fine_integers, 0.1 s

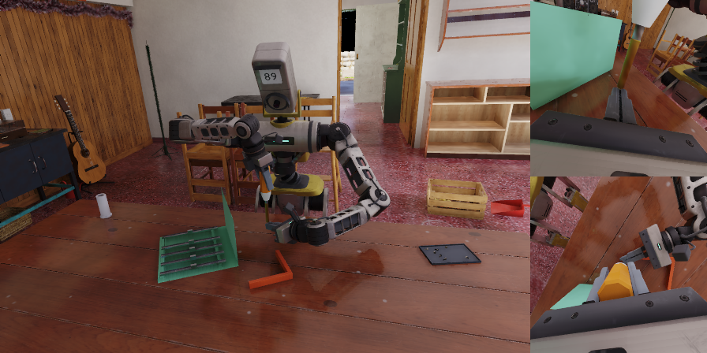R 377 15 988, -18 18 -97, 70 72 0, 33. L 386 21 838, -50 -83 -24, -86 52 0, 2. Base. Camera 1347 304 1417, -89 -27 -37, -26 96 -6
37651,1510,98818,-10897,-26871,-1480,3252,38637,2080,83827,9247,-16298,7200,172,0,0,0

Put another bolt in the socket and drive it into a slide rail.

37670,1450,98709,-10901,-26866,-1483,2256,38626,2080,83836,9249,-16298,7197,0,-1,0,0
